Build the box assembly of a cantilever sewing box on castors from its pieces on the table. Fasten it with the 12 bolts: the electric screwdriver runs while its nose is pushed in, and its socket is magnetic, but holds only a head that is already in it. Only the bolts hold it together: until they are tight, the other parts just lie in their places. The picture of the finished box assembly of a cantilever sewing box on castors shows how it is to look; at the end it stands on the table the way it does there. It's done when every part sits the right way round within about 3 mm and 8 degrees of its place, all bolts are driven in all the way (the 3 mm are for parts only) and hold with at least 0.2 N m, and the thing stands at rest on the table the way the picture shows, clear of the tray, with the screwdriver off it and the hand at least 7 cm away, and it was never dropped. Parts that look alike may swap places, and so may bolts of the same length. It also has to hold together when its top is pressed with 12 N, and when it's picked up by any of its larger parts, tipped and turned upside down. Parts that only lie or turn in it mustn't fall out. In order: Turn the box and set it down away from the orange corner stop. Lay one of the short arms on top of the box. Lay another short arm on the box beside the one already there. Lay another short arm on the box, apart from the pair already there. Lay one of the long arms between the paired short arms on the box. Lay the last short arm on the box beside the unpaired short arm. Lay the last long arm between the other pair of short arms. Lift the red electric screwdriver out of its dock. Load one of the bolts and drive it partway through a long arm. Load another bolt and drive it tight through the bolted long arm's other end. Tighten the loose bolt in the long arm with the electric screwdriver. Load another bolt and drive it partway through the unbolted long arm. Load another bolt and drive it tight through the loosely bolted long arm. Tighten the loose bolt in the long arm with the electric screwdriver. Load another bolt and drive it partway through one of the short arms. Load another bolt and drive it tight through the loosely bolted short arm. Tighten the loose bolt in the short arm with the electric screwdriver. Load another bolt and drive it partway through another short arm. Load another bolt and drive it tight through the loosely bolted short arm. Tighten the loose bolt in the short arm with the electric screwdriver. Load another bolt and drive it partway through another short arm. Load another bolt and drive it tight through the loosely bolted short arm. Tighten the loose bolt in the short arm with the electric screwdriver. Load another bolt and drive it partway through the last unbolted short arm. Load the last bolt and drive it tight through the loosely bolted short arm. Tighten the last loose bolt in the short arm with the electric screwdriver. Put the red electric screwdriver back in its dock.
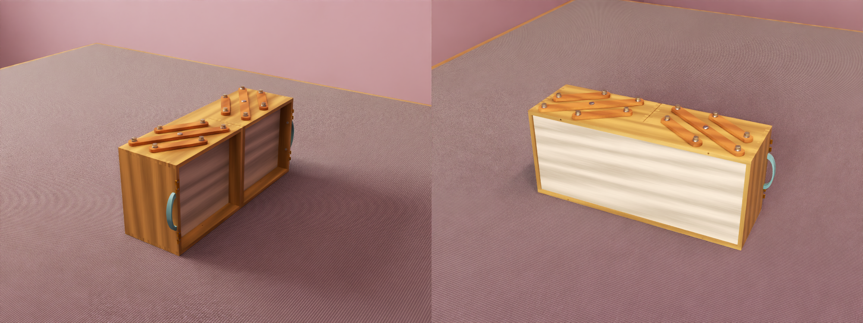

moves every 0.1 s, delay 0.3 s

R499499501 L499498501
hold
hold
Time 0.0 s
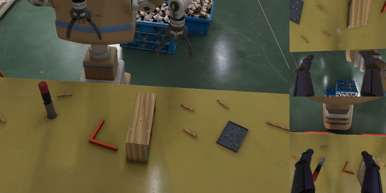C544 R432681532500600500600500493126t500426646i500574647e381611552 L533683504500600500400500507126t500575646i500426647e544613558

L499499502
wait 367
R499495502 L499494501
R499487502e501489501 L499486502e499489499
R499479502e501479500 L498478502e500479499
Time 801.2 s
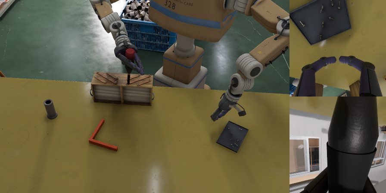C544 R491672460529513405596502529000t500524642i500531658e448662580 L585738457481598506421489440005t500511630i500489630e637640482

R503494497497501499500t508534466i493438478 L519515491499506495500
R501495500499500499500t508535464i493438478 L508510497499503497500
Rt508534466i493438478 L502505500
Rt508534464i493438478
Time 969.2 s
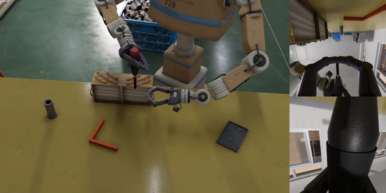C544 R495665454527500404596500527000t500524642i500531657e454662574 L502713470402509515485500401000t500507630i500494630e618684492

Rt511533466i490438477 L489497504
Rt511533466i490438477 L494498503
Rt511533466i490438477 L497498502
Rt511533466i490438477
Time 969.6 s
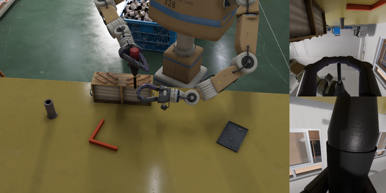C544 R495665454528500404596500528000t500524642i500531657e454662574 L492711473401500514486500401000t500507630i500494630e608688495

Rt511533466i490438477
Rt511533466i490438477
Rt511533466i490438477
Rt511533466i490438477
Rt511533466i490438477
Rt511533466i490438477
Rt511533466i490438477
Rt511533466i490438477
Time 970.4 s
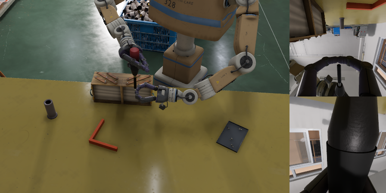C544 R495665454528500404596500528000t500524642i500531657e454662574 L491711473401501514486500401000t500507630i500494630e606688495

Rt511533466i490438477
Rt511533466i490438477
Rt511533466i490438477
Rt511533466i490438477
Rt511533466i490438477
Rt511533466i490438477
Rt511533466i490438477
Rt511533466i490438477
Rt511533466i490438477
Rt511533466i490438477
Rt511533466i490438477
Rt511533466i490438477
Rt511533466i490438477
Rt511533466i490438477
Rt511533466i490438477
Rt511533466i490438477
Rt511533466i490438477
Rt511533466i490438477
Rt511533466i490438477
Rt511533466i490438477
Rt511533466i490438477
Rt511533466i490438477
Rt511533466i490438477
Rt511533466i490438477
Rt511533466i490438477
Rt511533466i490438477
Rt511533466i490438477
Rt511533466i490438477
Rt511533466i490438477
Rt511533466i490438477
Rt511533466i490438477
Rt511533466i490438477
Rt511533466i490438477
Rt511533466i490438477
Rt511533466i490438477
Rt511533466i490438477
Rt511533466i490438477
R501499502500498500500t511533466i490438477
R502501503500496500500t511533466i490438477
R503503503501495500500t511533466i490438477
R503503503501496500500t511533466i490438477
R503501503501496500500t511533466i490438477
R502500503t511533466i490438477
R500499503500499501500t511533466i490438477
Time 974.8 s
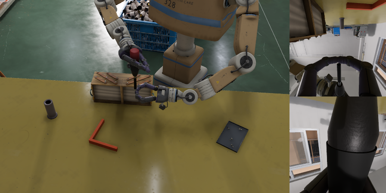C544 R496666454532500405595500532000t500524642i500531657e454663575 L491711473401501514486500401000t500507630i500494630e606688495

Rt511533466i490438477
Rt511533466i490438477
Rt511533466i490438477
Rt511533466i490438477
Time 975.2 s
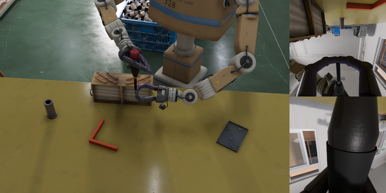C544 R497667455535500406594500535000t500524642i500531657e454663575 L491711473401501514486500401000t500507630i500494630e606688495

Rt511533466i490438477
Rt511533466i490438477
Rt511533466i490438477
Rt511533466i490438477
Rt511533466i490438477
Rt511533466i490438477
Rt511533466i490438477
Rt511533466i490438477
Rt511533466i490438477
Rt511533466i490438477
Rt511533466i490438477
Rt511533466i490438477
Rt511533466i490438477
Rt511533466i490438477
Rt511533466i490438477
Rt511533466i490438477
Rt511533466i490438477
Rt511533466i490438477
Rt511533466i490438477
R501499502t511533466i490438477
R501500502t511533466i490438477
Rt511533466i490438477
R501499502501499500500t511533466i490438477
R501499503501498500500t511533466i490438477
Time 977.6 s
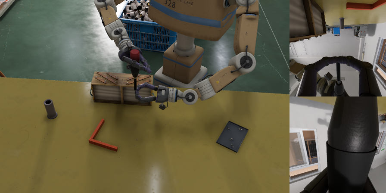C544 R497667455535499406594500535000t500524642i500531657e454663575 L491711473401501514486500401000t500507630i500494630e606688495

R502499503501496500500t511533466i490438477
R502499503501495500500t511533466i490438477
Rt511533466i490438477
Rt511533466i490438477
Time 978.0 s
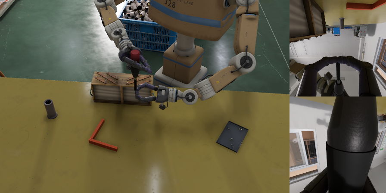C544 R497668455537500407593500537000t500524642i500531657e454663575 L491711473401501514486500401000t500507630i500493630e606688495

R499498502500502500500t511533466i490438477
R497498501500504500500t511533466i490438477
R496498500501506500500t511533466i490438477
R497498500501507500500t511533466i490438477
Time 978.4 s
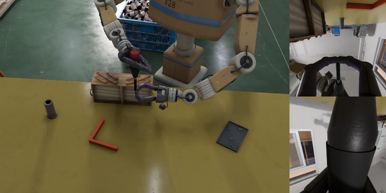C544 R498668455540500409591500540000t500524642i500531657e454663575 L491711473401501514486500401000t500507630i500493630e606688495

R498498501500506500500t511533466i490438477
R499498502500504501500t511533466i490438477
Rt511533466i490438477
R500499503501499500500t511533466i490438477
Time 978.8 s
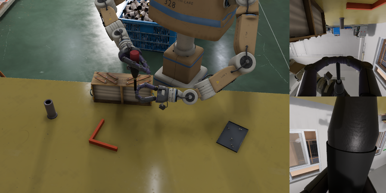C544 R496668455533500405595499533000t500524642i500531657e455664575 L491711473401501514486500401000t500507630i500493630e606688495

R501499503501497500500t511533466i490438477
R502499502501495500500t511533466i490438477
Rt511533466i490438477
R502498502500498500500t511533466i490438477
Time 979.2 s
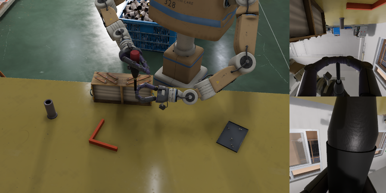C544 R496668455532500405595500532000t500524642i500531657e455665575 L491711473401501514486500401000t500507630i500493630e606688495

Rt511533466i490438477
Rt511533466i490438477
R500496501t511533466i490438477
R500495501t511533466i490438477
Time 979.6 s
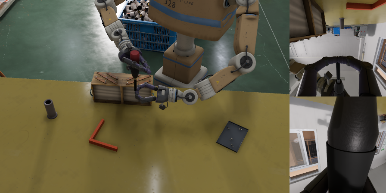C544 R497668455536500407593500536000t500524642i500531657e455664575 L491711473401501514486500401000t500507630i500493630e606688495

R501492502t511533466i490438477
R501490502t511533466i490438477
R500489502t511533466i490438477
R500491502t511533466i490438477
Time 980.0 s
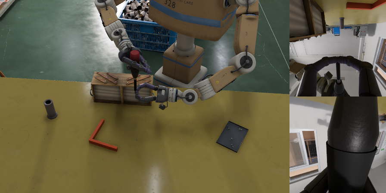C544 R497668455536500407593500536000t500524642i500531657e455664575 L491710473401501514486500401000t500507630i500493630e606688495

R500494502t511533466i490438477
Rt511533466i490438477
Rt511533466i490438477
Rt511533466i490438477
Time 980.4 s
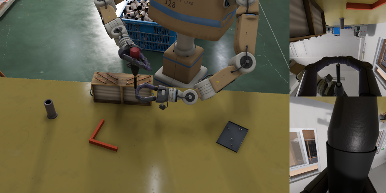C544 R497665455536499407593500536000t500524642i500531657e454662575 L491711473401501514486500401000t500506629i500494630e606688495

Rt511533466i490438477
Rt511533466i490438477
Rt511533466i490438477
Rt511533466i490438477
Rt511533466i490438477
Rt511533466i490438477
Rt511533466i490438477
Rt511533466i490438477
Rt511533466i490438477
Rt511533466i490438477
Rt511533466i490438477
Rt511533466i490438477
Rt511533466i490438477
Rt511533466i490438477
Rt511533466i490438477
Rt511533466i490438477
Rt511533466i490438477
Rt511533466i490438477
Rt511533466i490438477
Rt511533466i490438477
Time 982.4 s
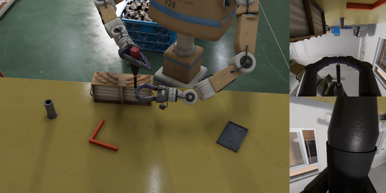C544 R497665455536499407593500536000t500524642i500531657e454662575 L491711473401501514486500401000t500506629i500494630e606688495

Rt511533466i490438477
Rt511533466i490438477
Rt511533466i490438477
Rt511533466i490438477
Rt511533466i490438477
Rt511533466i490438477
Rt511533466i490438477
Rt511533466i490438477
Rt511533466i490438477
Rt511533466i490438477
Rt511533466i490438477
Rt511533466i490438477
Rt511533466i490438477
Rt511533466i490438477
Rt511533466i490438477
Rt511533466i490438477
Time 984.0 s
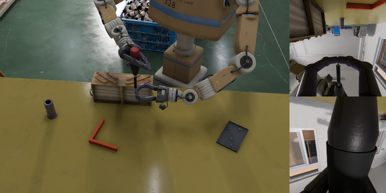C544 R497665455536499407593500536000t500524642i500531657e454662575 L491711473401501514486500401000t500506629i500494630e606688495

Rt511533466i490438477
Rt511533466i490438477
Rt511533466i490438477
Rt511533466i490438477
Rt511533466i490438477
Rt511533466i490438477
Rt511533466i490438477
Rt511533466i490438477
Rt511533466i490438477
Rt511533466i490438477
Rt511533466i490438477
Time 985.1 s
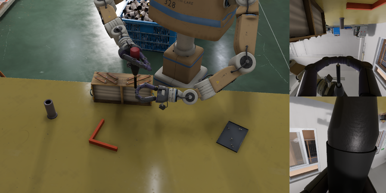C544 R497665455536499407593500536000t500524642i500531657e454662575 L491711473401501514486500401000t500506629i500494630e606688495

Rt511533466i490438477
Rt511533466i490438477
Rt511533466i490438477
Rt511533466i490438477
Rt511533466i490438477
Rt511533466i490438477
Rt511533466i490438477
Rt511533466i490438477
Rt511533466i490438477
Rt511533466i490438477
Rt511533466i490438477
Rt511533466i490438477
Rt511533466i490438477
Rt511533466i490438477
Rt511533466i490438477
Rt511533466i490438477
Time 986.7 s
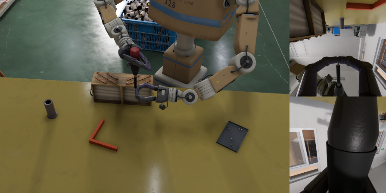C544 R497665455536499407593500536000t500524642i500531657e454662575 L491711473401501514486500401000t500506629i500494630e606688495

Rt511533466i490438477
Rt511533466i490438477
Rt511533466i490438477
Rt511533466i490438477 Lt500501500i500500499
Rt511533466i490438477 Lt500503500i500497500
Rt511533466i490438477 Lt500506501i500494501
Rt511533466i490438477
Rt511533466i490438477
Rt511533466i490438477 Lt500503500i500496500
Rt511533466i490438477 L502499502
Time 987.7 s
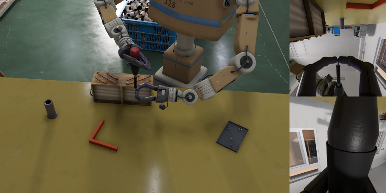C544 R497665455536499407593500536000t500524642i500531657e454662575 L491711473401501514486500401002t500510630i500491630e606688495

Rt511533466i490438477 L504499501t500502500
R499498503t511533466i490438477 L507498501
R497498505t511533466i490438477 L510496502
R492499509t511533466i490438477e493495505 L507492506500499498500
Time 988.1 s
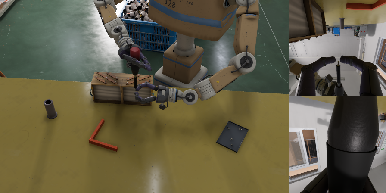C544 R497665455536499407593500536000t500524642i500531657e454662575 L491711473401501514486500401010t500514630i500487630e606688495

R486500513t511533466i490438477 L502487510500498496500
R479502518t511533466i490438477 L492482517500497493500
R473504522t511533466i490438477 L484478523499496490500
R470504525t511533466i490438477 L478475528499495489500
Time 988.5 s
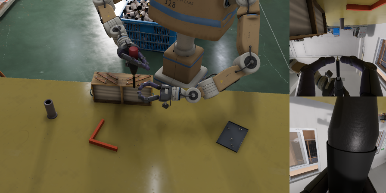C544 R495665457536500407593500536000t500524642i500531657e452662576 L494709474401503513487501401011t500514630i500486630e611688494

R470504526501499500500t511533466i490438477 L476476531499495488500
R471503525t511533466i490438477 L475479533499495488500e475488493
R470503524t511533466i490438477 L474483535499495487500
R470503524t511533466i490438477 L472489536500494487500
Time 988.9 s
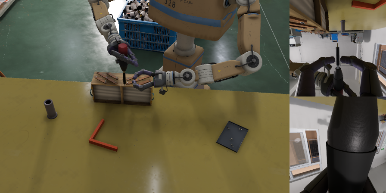C544 R483667465535500407593500535000t500524642i500531657e444663585 L487701483402516507494502400011t500514630i500486630e612686493

R470503524500499501500t511533466i490438477 L472494535500494488500
R470503525t511533466i490438477 L472499535499494488500
R472503525t511533466i490438477 L474502533499495488500
R472504525t511533466i490438477e491495521 L478504529499495490500
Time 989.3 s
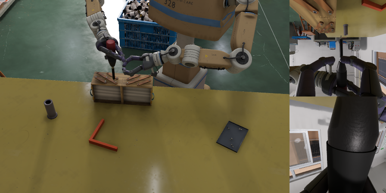C544 R470669475536500407593500536000t500524642i500531657e437663596 L475696497406534499502502400011t500514630i500486630e600681491

R473504523501499500500t511533466i490438477 L484505522499496492500
R477504520t511533466i490438477 L491503513500498495500
R481506516t511533466i490438477 L496501506
R488506511t511533466i490438477 L500499502
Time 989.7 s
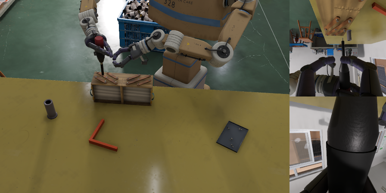C544 R457672485537499407593500537000t500524642i500531657e432662606 L464698509412547492509500400011t500514630i500486630e581678497

R494506506t511533466i490438477
R499504502t511533466i490438477
R500502501t511533466i490438477
Rt511533466i490438477
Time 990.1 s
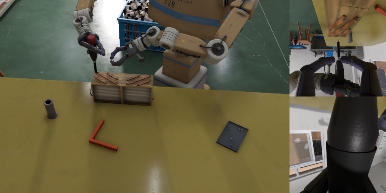C544 R450675491537500407593500537000t500524642i500531657e430662613 L462699511414550491510500401011t500514630i500486630e576676499

Rt511533466i490438477
Rt511533466i490438477
R502498500t511533466i490438477
Rt511533466i489438477
Rt511533466i489438477
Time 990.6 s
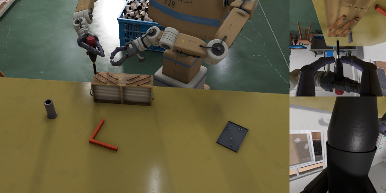C544 R449677491537500407593500537000t500524642i500531657e430663613 L462699511414550491510500401011t500514630i500486630e576676499

Rt511533466i489438477
Rt511533466i489438477
Rt511533466i489438477
Rt511533466i489438477
Rt511533466i489438477
Rt511533466i489438477
Rt511533466i489438477
Rt511533466i489438477
Rt511533466i489438477
Rt511533466i489438477
Rt511533466i489438477
Rt511533466i489438477
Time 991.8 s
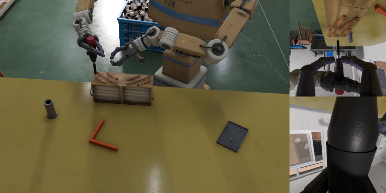C544 R449677491537500407593500537000t500524642i500531657e430663613 L462699511414550491510500401011t500514630i500486630e576676499

Rt511533466i489438477
Rt511533466i489438477
Rt511533466i489438477
Rt511533466i489438477
Rt511533466i489438477
Rt511533466i489438477
Rt511533466i489438477
Rt511533466i489438477
Rt511533466i489438477
Rt511533466i489438477
Rt511533466i489438477
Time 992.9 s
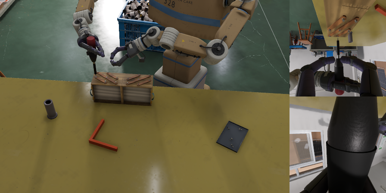C544 R449677491537500407593500537000t500524642i500531657e430663613 L462699511414550491510500401011t500514630i500486630e576676499

Rt511533466i489438477
Rt511533466i489438477
R502500500t511533466i489438477
R503501500t511533466i489438477
R503501501t511533466i489438477
R502500501t511533466i489438477
R501500500t511533466i489438477
